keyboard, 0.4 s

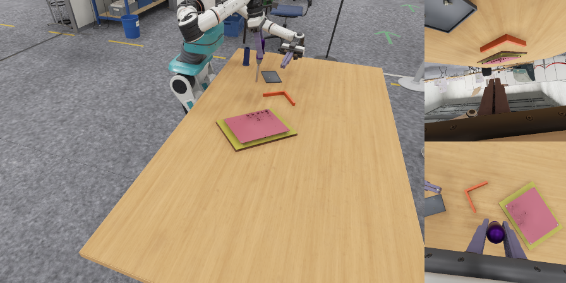R 228 501 1229, 24 97 -9, -34 0 -94, 32. L 393 647 1421, -48 26 -84, 87 0 -50, 2. Base. Camera 783, 0 64 76, 100 0 0

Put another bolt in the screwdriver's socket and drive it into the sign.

R> d58 r23 w63 x32
